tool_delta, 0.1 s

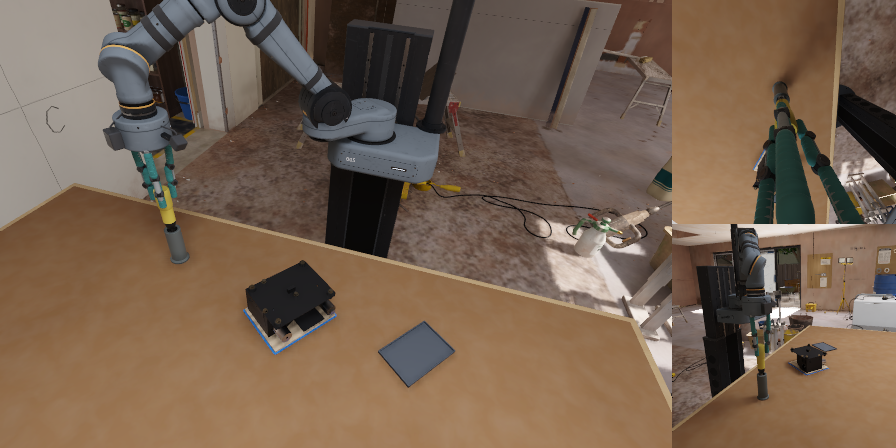R -368 501 684, 0 100 -1, -31 1 95, 34. Base. Camera 704, 5 63 78, 100 -8 0

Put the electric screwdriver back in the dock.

R499500502500500500466 B500500500
